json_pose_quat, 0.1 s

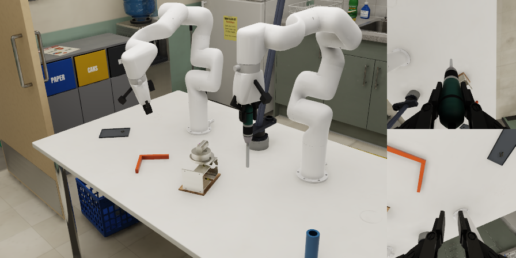R 369 -330 223, -30 -10 -95, -38 -90 22, 24. L 403 280 371, 1 1 -100, 97 -24 1, 33. Camera 1446 1161 953, -61 -67 -42, -73 69 -5
{"right": {"position": [0.369, -0.330, 0.223], "rotation": [0.083, 0.965, -0.208, -0.135], "gripper": 0.024}, "left": {"position": [0.403, 0.280, 0.371], "rotation": [0.001, 0.787, 0.617, 0.007], "gripper": 0.033}}

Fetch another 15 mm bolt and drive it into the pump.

{"right": {"position": [0.364, -0.385, 0.223], "rotation": [0.079, 0.954, -0.265, -0.112]}, "left": {"position": [0.403, 0.280, 0.372], "gripper": 0.000}}
